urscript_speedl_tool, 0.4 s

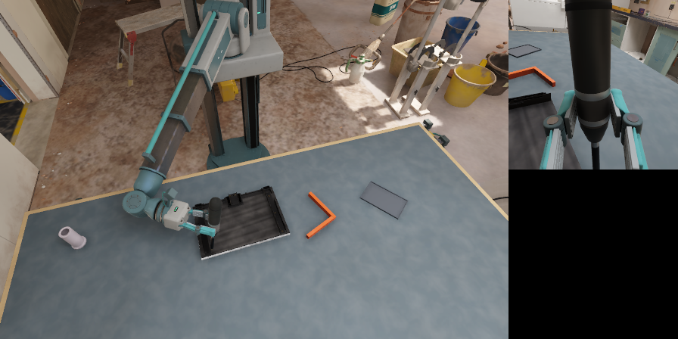R -140 719 356, 96 11 -25, -22 -20 -95, 34. Base. Camera 909, -2 79 61, 100 3 0

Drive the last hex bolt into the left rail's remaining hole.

speedl(in_tool([-0.057, 0.029, -0.046, -0.01, 0.18, 0.29]), a=5)
rq_move(255)
set_base([0.000, 0.000, 0.000])
